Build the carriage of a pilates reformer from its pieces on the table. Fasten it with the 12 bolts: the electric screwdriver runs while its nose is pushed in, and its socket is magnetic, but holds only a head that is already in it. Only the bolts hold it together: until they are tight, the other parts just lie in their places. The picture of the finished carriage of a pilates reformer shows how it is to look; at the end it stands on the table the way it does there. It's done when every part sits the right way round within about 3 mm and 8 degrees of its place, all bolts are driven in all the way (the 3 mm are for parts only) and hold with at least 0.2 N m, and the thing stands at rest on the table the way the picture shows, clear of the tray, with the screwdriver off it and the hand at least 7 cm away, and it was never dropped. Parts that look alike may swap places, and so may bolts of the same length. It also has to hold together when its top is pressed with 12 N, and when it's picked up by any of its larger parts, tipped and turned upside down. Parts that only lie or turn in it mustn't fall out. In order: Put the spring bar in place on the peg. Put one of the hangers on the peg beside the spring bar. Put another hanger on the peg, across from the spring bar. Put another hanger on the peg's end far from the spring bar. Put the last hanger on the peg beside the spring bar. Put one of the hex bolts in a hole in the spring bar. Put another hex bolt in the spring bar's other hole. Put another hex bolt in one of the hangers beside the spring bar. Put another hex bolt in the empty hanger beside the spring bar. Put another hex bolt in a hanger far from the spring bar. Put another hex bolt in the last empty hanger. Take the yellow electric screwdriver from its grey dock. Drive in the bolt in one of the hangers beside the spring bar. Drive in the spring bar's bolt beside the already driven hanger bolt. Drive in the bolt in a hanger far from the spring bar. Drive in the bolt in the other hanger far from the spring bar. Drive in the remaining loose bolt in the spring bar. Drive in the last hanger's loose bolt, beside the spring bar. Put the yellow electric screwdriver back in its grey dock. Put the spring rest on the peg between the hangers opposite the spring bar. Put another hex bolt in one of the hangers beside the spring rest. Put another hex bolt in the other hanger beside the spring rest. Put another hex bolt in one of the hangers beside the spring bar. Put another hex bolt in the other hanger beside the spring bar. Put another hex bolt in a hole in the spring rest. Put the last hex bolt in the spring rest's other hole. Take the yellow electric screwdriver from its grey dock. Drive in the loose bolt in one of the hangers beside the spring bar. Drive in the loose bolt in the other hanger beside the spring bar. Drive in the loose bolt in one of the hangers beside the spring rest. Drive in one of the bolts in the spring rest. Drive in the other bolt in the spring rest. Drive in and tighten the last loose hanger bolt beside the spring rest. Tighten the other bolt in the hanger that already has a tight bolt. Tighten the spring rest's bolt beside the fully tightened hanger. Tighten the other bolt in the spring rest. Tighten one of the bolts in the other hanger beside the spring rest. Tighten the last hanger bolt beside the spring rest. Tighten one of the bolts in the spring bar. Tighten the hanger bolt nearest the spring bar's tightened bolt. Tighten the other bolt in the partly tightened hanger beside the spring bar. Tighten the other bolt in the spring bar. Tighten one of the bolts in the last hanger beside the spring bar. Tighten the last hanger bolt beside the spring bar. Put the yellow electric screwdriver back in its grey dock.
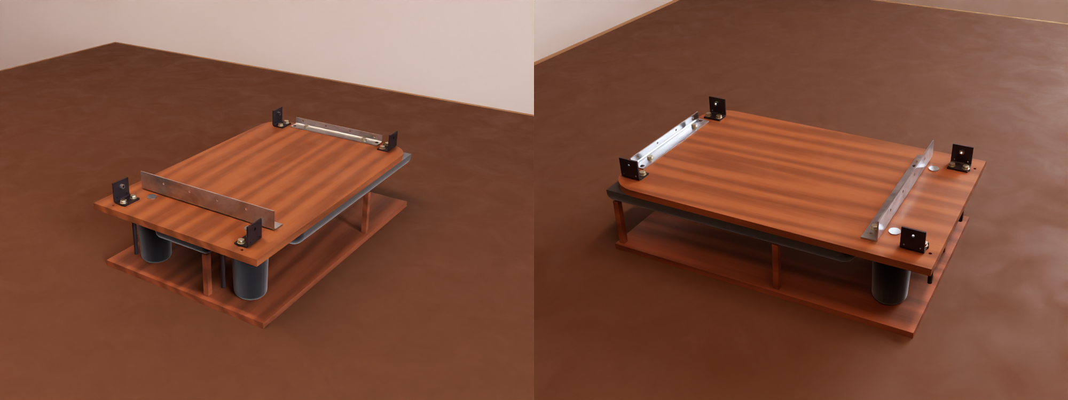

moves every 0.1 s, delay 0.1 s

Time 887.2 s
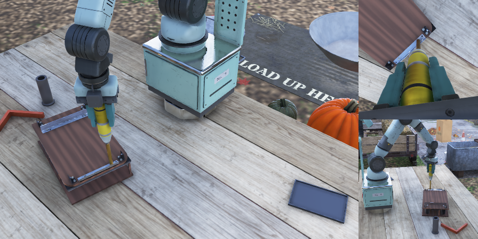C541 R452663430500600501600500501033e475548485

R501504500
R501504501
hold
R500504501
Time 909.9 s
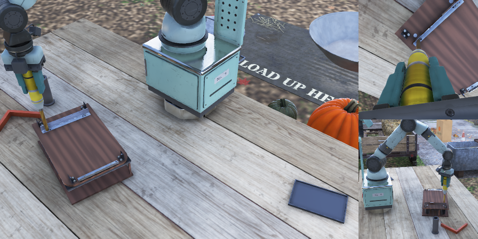C541 R397663467500600501600500501033e451554502

R501499500500498500500
R500499500500496500500
R500498500500496500500
R500496500
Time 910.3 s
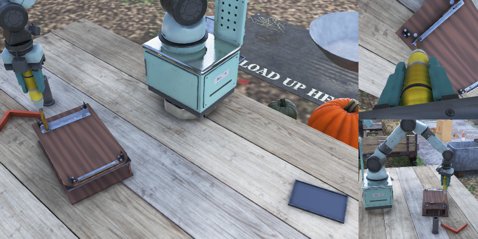C541 R397662467500600501600500504033e451554503

R500495500
hold
hold
hold
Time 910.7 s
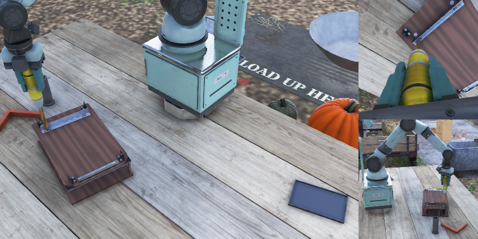C541 R397661467500600501600500505033e451553503

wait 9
R500496500
R500491500500501500500
R500486501500503500500
R499483501500504500500
R497486504
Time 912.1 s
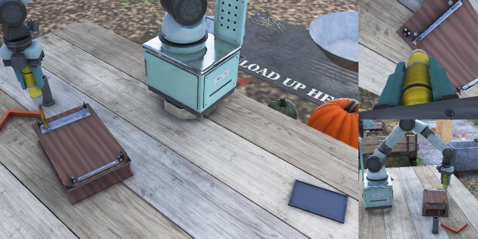C541 R397659467500600501600500503033e453552504

R495491507500502500500
R493496510
R493499510
R493502509
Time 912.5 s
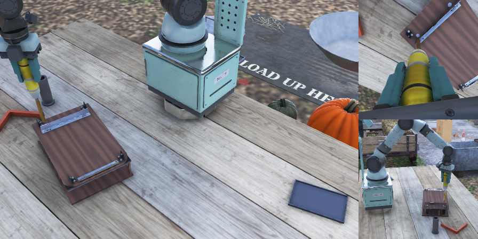C541 R396655469500600501600500500033e453551505

R493506507
R494510504
R496512501
R497510500
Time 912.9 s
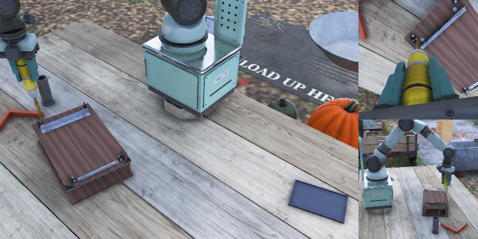C541 R393657472500600501600500500033e451552506

R498507499
R498504499
R499502500
R500503500
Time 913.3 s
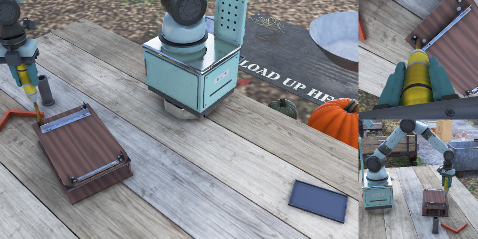C541 R392661472500600501600500500033e449554505

R500504500
R500505500
R500506500
hold
